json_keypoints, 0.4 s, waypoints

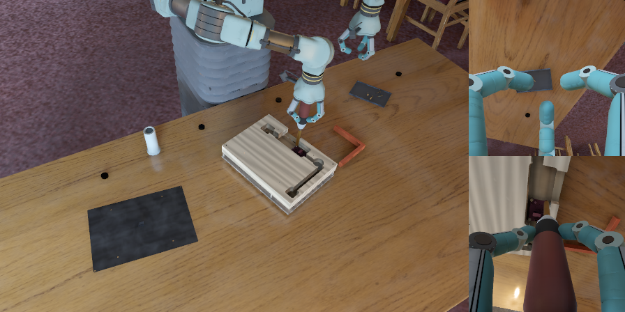R 568 27 186, 1 1 -100, 8 100 1, 26, tips 0 -22 145, 22 11 145, -14 9 143. L 451 302 259, 0 0 -100, -59 -81 1, 34, tips 0 25 133, 22 -13 133, -22 -13 133. Base. Camera 1208 -554 1002, -56 30 -77, 45 89 1
{"right": {"points": [567.8, 25.6, 306.0, 566.6, 4.4, 185.7, 570.2, 49.8, 186.3], "thumb": [0.0, -22.0, 144.7], "index": [21.6, 10.8, 145.4], "middle": [-13.5, 8.8, 143.2]}, "left": {"points": [451.2, 302.4, 378.9, 434.7, 280.0, 259.1, 466.7, 323.8, 258.8], "thumb": [0.0, 25.3, 132.9], "index": [21.8, -12.6, 132.6], "middle": [-21.6, -12.5, 132.7]}, "base": [0.0, 0.0, 0.000]}

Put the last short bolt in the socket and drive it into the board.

{"right": {"points": [567.5, 25.6, 306.8, 566.9, 11.7, 186.6, 569.3, 42.5, 187.0], "thumb": [-2.0, 1.0, 132.7], "index": [-7.4, -7.2, 124.6], "middle": [11.2, -6.4, 125.2]}, "left": {"points": [451.1, 302.4, 379.0, 434.6, 280.0, 259.1, 466.6, 323.9, 258.8], "thumb": [0.0, 25.5, 133.0], "index": [21.4, -12.0, 132.5], "middle": [-21.4, -12.1, 132.6]}, "base": [0.0, -0.2, 0.000]}
